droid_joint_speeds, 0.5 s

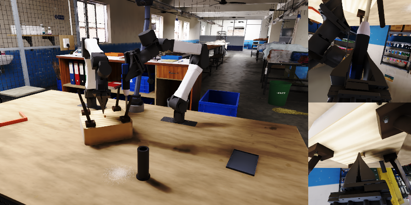R joints 49 12 97 43 98 15, 331 -6 860, 40 25 -88, -53 85 0, 0. L joints 35 -32 115 33 91 -1, 321 121 1032, 75 -50 -44, 57 82 1, 33. Camera 1135 604 1220, -88 -37 -30, -39 92 2

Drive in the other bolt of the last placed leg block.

[0.00, 0.00, 0.00, 0.00, 0.00, 0.00, 1.00, 0.00, 0.01, 0.00, 0.00, 0.00, 0.00, 0.69]
